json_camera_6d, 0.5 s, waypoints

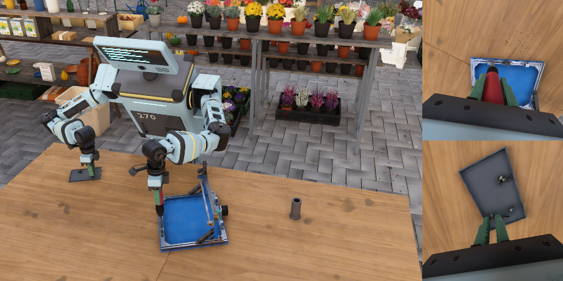R -566 150 1969, 1 84 54, 3 -54 84, 14. L -200 219 1566, 1 87 49, 3 -49 87, 31. Base. Camera 1190, -2 -85 -53
{"right": {"position": [-0.566, 0.150, 1.969], "rotation": [-0.999, -0.012, 0.030, 0.032, -0.536, 0.844], "gripper": 0.014}, "left": {"position": [-0.200, 0.219, 1.566], "rotation": [-1.000, -0.008, 0.024, 0.025, -0.490, 0.871], "gripper": 0.031}, "base": [0.000, 0.000, 0.000]}

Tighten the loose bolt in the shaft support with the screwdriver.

{"right": {"position": [-0.566, 0.150, 1.969], "rotation": [-0.999, -0.011, 0.030, 0.032, -0.536, 0.843], "gripper": 0.014}, "left": {"position": [-0.200, 0.226, 1.571], "rotation": [-1.000, -0.008, 0.024, 0.025, -0.491, 0.871], "gripper": 0.000}, "base": [0.000, 0.000, 0.000]}
